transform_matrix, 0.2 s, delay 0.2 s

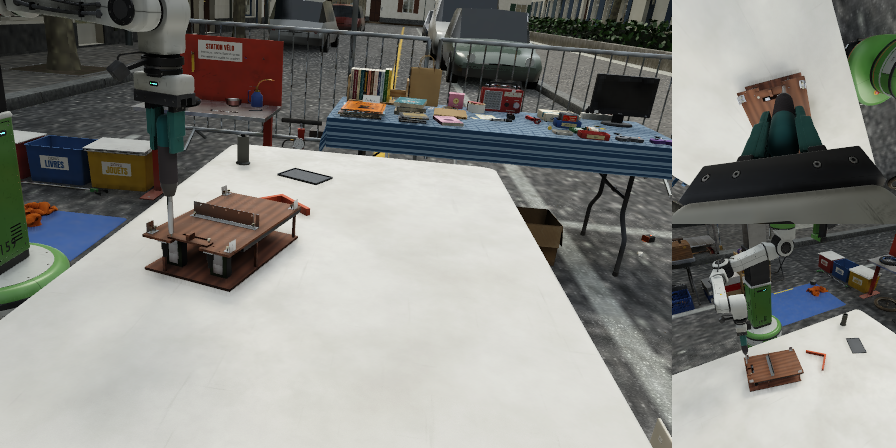R 645 -401 1019, 0 0 -100, -95 31 0, 32. Base. Camera 1051 -1332 1266, -9 93 -36, 99 13 7
matrix: -0.310 -0.951 0.000 0.645 -0.951 0.310 0.003 -0.401 -0.003 0.001 -1.000 1.019; gripper: 0.032
base: 0.000 0.000 0.000

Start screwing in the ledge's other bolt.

matrix: -0.310 -0.951 0.000 0.644 -0.951 0.310 0.000 -0.402 0.000 0.000 -1.000 1.022; gripper: 0.000
